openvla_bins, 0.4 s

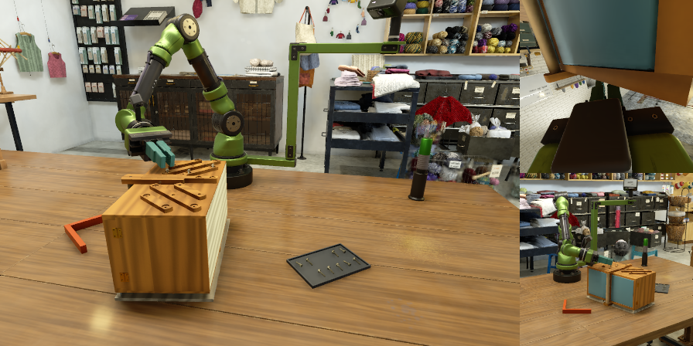R -204 -29 678, 61 48 -63, 77 -17 62, 10. Camera 400, 1 -95 -33

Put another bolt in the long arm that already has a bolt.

139 94 104 154 113 113 84
